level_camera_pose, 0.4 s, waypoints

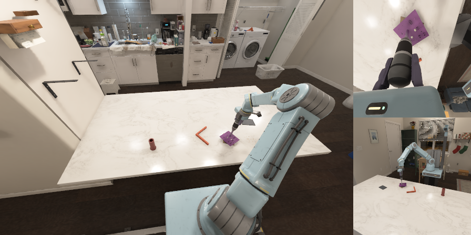R 433 603 561, 0 100 0, 15 0 -99, 38. Base. Camera 1570, 0 70 71, 100 0 0
R608651390500600500515500401038 B500500500

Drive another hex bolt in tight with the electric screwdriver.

R608652390500600500515500401028
